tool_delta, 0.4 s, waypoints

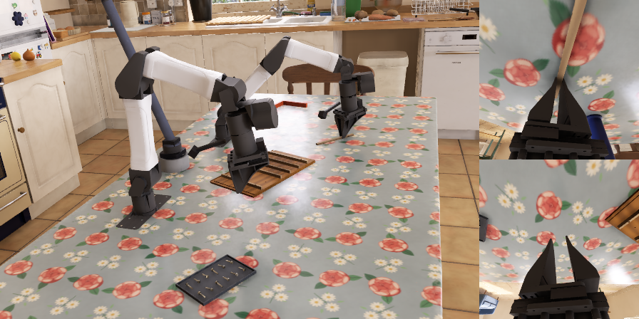R -44 533 1116, 17 99 0, 0 0 100, 24. L 331 616 1671, 12 99 6, -45 0 89, 9. Camera 1389, -3 38 92, 100 7 0

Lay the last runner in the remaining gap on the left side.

R495501501503499501506 L500500500500500500497
